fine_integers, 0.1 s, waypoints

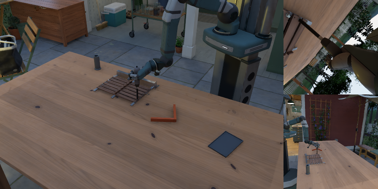R 652 -120 165, 69 -71 -12, 70 71 -10, 0, tips 36 63 103, 20 37 69, 5 35 70. Base. Camera 1239 1015 880, -43 -71 -55, -85 52 -1
65215,-11971,16525,5924,16355,-6650,0,3557,6336,10326,1985,3663,6901,529,3485,6968,0,0,0

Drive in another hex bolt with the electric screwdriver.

65220,-11963,16219,5892,16375,-6642,0,3481,6581,10196,2053,4555,5725,629,4385,5868,5,1,-5
